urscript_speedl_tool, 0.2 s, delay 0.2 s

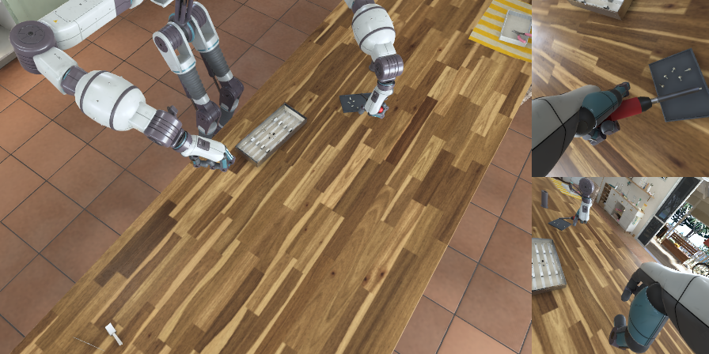R -168 1185 745, 0 100 0, 100 0 -8, 17, tips 25 32 133, 26 85 135, 9 55 93. L 492 1394 1134, 59 81 7, 68 -54 49, 0, tips 84 -118 98, 31 -41 84, 7 -41 72. Base. Camera 1469, 0 86 51, 100 0 0

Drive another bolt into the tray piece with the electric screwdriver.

speedl(in_tool([0.000, 0.000, 0.000, 0.00, 0.00, 0.00]), a=5) # right
rq_move(218) # right
set_thumb([0.000, 0.000, 0.000]) # right
set_index([0.000, 0.000, 0.000]) # right
set_middle([0.000, 0.000, 0.000]) # right
speedl(in_tool([-0.030, -0.044, -0.178, 0.03, -0.11, -0.15]), a=5) # left
rq_move(255) # left
set_thumb([0.000, 0.000, 0.000]) # left
set_index([0.000, 0.000, 0.000]) # left
set_middle([0.000, 0.000, 0.000]) # left
set_base([0.000, 0.000, 0.00])
